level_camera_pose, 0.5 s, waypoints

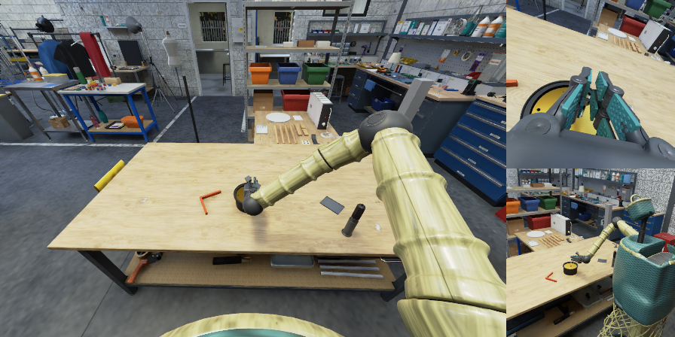R -3 634 694, -2 34 94, 100 0 2, 10. Base. Camera 806, 0 61 79, 100 0 0
R499658424498534594600500502010 B500500500

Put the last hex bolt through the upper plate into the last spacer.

R480661423509517598600499491006
